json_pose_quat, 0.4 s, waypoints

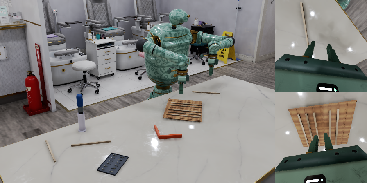R 550 -355 139, 0 0 -100, -72 70 0, 20. L 428 111 141, 0 0 -100, -45 89 0, 41. Base. Camera 1693 -1598 816, -73 57 -38, 61 79 0
{"right": {"position": [0.550, -0.355, 0.139], "rotation": [0.002, -0.390, 0.921, 0.000], "gripper": 0.020}, "left": {"position": [0.428, 0.111, 0.141], "rotation": [0.001, 0.233, -0.973, -0.002], "gripper": 0.041}, "base": [0.000, 0.000, 0.000]}

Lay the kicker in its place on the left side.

{"right": {"position": [0.469, -0.360, 0.278], "rotation": [-0.001, -0.531, 0.847, 0.002]}, "left": {"position": [0.414, -0.006, 0.073], "rotation": [0.001, 0.342, -0.940, 0.000], "gripper": 0.045}}
